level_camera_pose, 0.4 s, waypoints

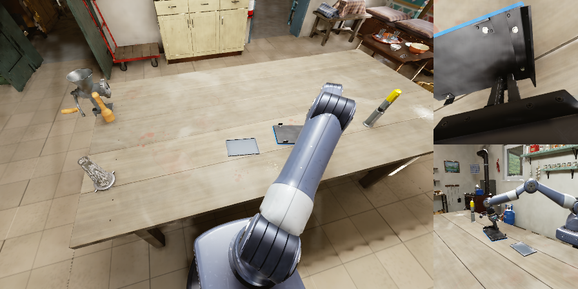R 466 664 570, 0 96 -27, 100 0 0, 10. Base. Camera 690, 0 78 62, 100 0 0
R617666392500596473600500500010 B500500500

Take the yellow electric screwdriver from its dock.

R616661392500596473600500500010
